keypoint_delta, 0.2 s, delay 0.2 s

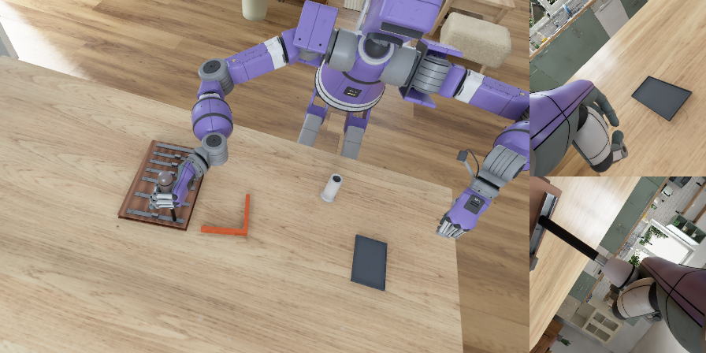R -204 746 446, -97 6 -23, 23 4 -97, 0, tips 35 64 102, 20 38 68, 5 37 67, -9 34 62. L 574 758 422, 0 100 0, 57 0 82, 1, tips 17 -35 106, 19 -59 108, 6 -44 74, -10 -40 66. Base. Camera 902, 11 81 58, 99 -13 0

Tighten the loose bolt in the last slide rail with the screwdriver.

R502494500499498499499498499t500501499i500508489m500507491r500508494 L500500500497500496503500504t500500500i500501500m500500500r500500500 B500500500
